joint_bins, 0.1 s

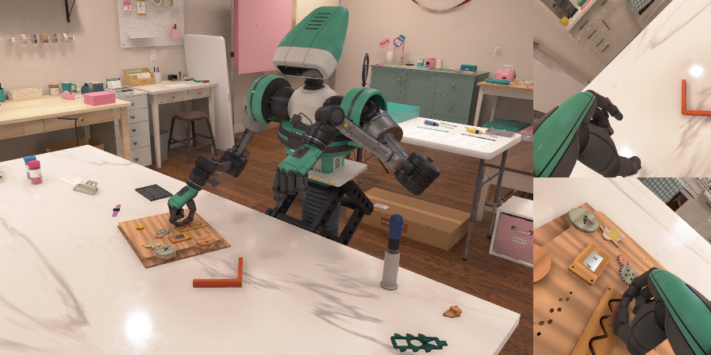R joints 18 25 -24 114 3 -86 44, 494 -189 20, -3 0 -100, 97 -26 -3, 0, tips 18 41 103, 19 54 107, 7 44 66, -10 42 58, -22 41 53. L joints 54 59 -21 110 62 -89 20, 531 305 275, 0 0 -100, -99 16 0, 40, tips 15 -9 125, 14 -84 126, 6 -44 74, -10 -40 66, -21 -39 60. Torso joints 230. Base. Camera 1370 989 713, -70 -64 -34, -68 73 2

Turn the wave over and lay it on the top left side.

128 128 128 128 128 128 128 0 128 127 128 128 129 128 128 128 129 128 128 129 128 127 130 128 128 128 128 128 128 128 108 128 128 128 128 128 128 128 128 128 128 128 128 128 128 128 128 128 128 128
